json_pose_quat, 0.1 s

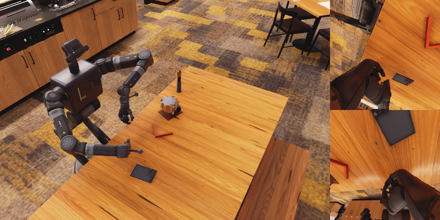R 473 -81 138, -55 82 -13, -4 -19 -98, 0, tips 17 36 106, 19 52 108, 7 45 63, -10 43 56, -22 41 51. L 421 24 195, 82 -44 -37, 49 18 85, 8, tips 18 -30 107, 18 -63 108, 7 -44 74, -10 -40 66, -21 -39 59. Base. Camera 1263 -829 1383, -41 62 -67, 84 54 -2
{"right": {"position": [0.473, -0.081, 0.138], "rotation": [0.615, -0.734, -0.169, 0.232], "gripper": 0.000, "thumb": [0.017, 0.036, 0.106], "index": [0.019, 0.052, 0.108], "middle": [0.007, 0.045, 0.063], "ring": [-0.010, 0.043, 0.056], "little": [-0.022, 0.041, 0.051]}, "left": {"position": [0.421, 0.024, 0.195], "rotation": [0.529, 0.613, 0.556, 0.185], "gripper": 0.008, "thumb": [0.018, -0.030, 0.107], "index": [0.018, -0.063, 0.108], "middle": [0.007, -0.044, 0.074], "ring": [-0.010, -0.040, 0.066], "little": [-0.021, -0.039, 0.059]}, "base": [0.000, 0.000, 0.000]}

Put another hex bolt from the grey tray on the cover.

{"right": {"position": [0.460, -0.070, 0.146], "rotation": [0.649, -0.711, -0.095, 0.255], "thumb": [0.017, 0.040, 0.104], "index": [0.020, 0.048, 0.105], "little": [-0.021, 0.041, 0.051]}, "left": {"position": [0.404, -0.001, 0.197], "rotation": [0.537, 0.665, 0.501, 0.140], "thumb": [0.018, -0.031, 0.107], "index": [0.018, -0.062, 0.108], "middle": [0.007, -0.044, 0.073], "ring": [-0.010, -0.040, 0.065], "little": [-0.021, -0.039, 0.060]}}
